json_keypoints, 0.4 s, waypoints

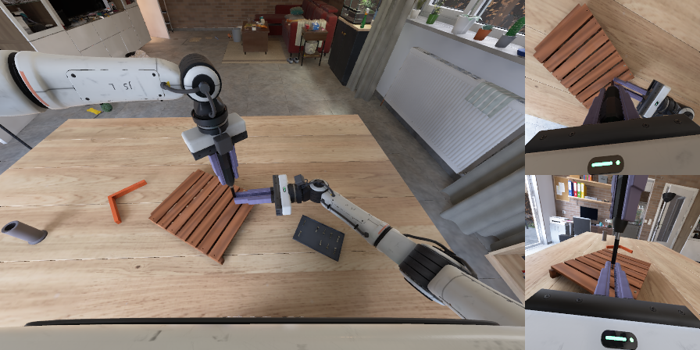R 460 78 86, -3 99 -12, 100 3 0, 10. L 461 95 197, 0 -4 -100, 56 -83 3, 29. Base. Head 0 50. Camera 147 0 577, 64 0 -77, 0 -100 0
{"right": {"points": [463.3, -40.6, 100.1, 445.0, 78.1, 85.9, 474.7, 78.9, 85.9]}, "left": {"points": [461.3, 99.9, 316.7, 474.8, 75.0, 197.5, 447.1, 115.7, 196.0]}, "base": [0.0, 0.0, 0.000], "head": [-0.001, 0.873]}

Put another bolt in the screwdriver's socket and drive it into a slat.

{"right": {"points": [446.2, -99.6, 156.3, 425.2, 17.9, 137.1, 454.4, 19.1, 134.6]}, "left": {"points": [485.9, 105.4, 316.8, 491.6, 97.1, 196.8, 480.3, 113.6, 196.7]}, "base": [-0.3, 0.0, 0.000]}
